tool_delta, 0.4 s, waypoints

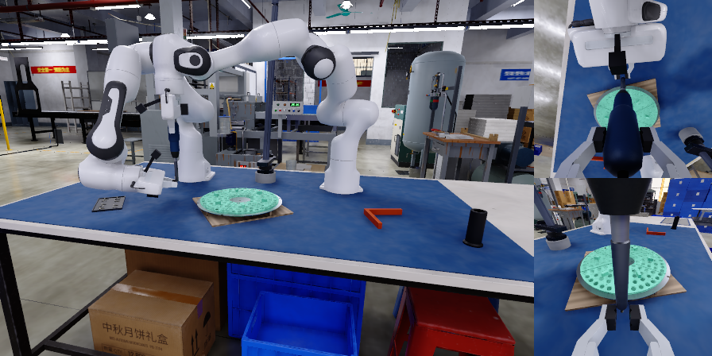R -317 277 1008, 95 17 26, 26 0 -97, 14. L -309 93 1012, 1 100 0, -17 0 98, 36. Camera 380, 0 24 97, 100 -1 0

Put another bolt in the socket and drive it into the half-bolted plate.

R500499499500500500500 L500500490500500504490
